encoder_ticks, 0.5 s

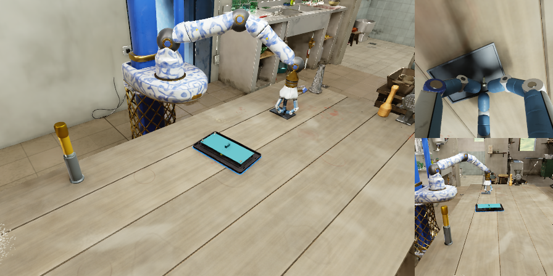R joints -48 66 -17 63 19 54 82, 519 380 18, -1 -1 -100, 61 -79 0, 13, tips 0 -14 133, 13 7 133, -12 7 133. Torso joints 531. Base. Camera 1141 -741 679, -60 56 -57, 67 75 4
1497,2802,1852,2763,2269,2660,2977,13,0,-14,133,13,7,133,-12,7,133,531,0,0,2048

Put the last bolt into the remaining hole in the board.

1499,2817,1853,2752,2271,2656,2981,13,0,-15,133,12,7,133,-12,7,133,531,0,0,2048
